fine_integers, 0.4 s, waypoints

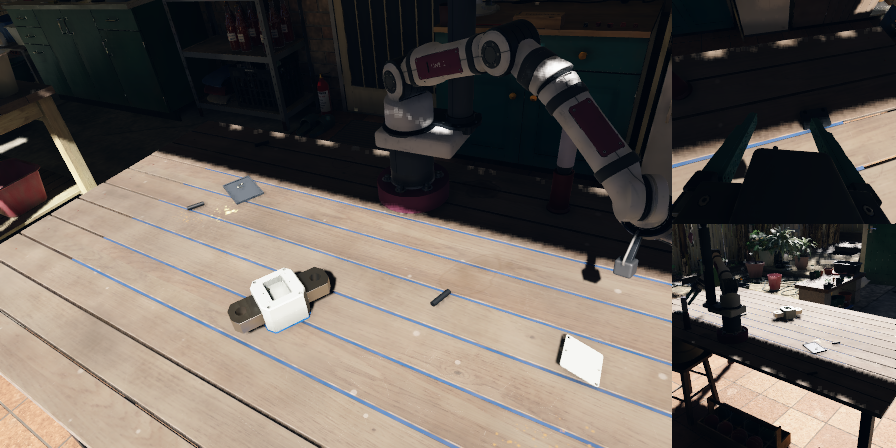R 96 506 89, -67 21 -71, 32 95 -2, 72. Camera 872 454 650, -63 -51 -59, -54 83 -14
9647,50597,8913,-3932,-23359,-1275,7159

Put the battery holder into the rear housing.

11362,55293,6460,-4177,-23260,-1548,7159
